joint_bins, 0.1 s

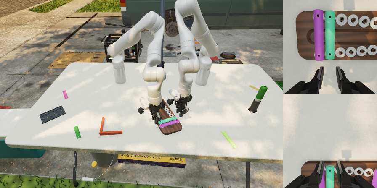R joints 55 54 46 82 -44 62 -66, 532 -31 62, -2 4 -100, -91 -41 0, 30. L joints 51 42 38 106 -39 43 -107, 465 118 62, 2 -4 -100, -91 -41 0, 31. Camera 1208 -29 790, -78 -9 -62, -9 100 -3

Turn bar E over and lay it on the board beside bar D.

128 128 128 128 128 128 128 89 128 128 128 128 128 128 128 91
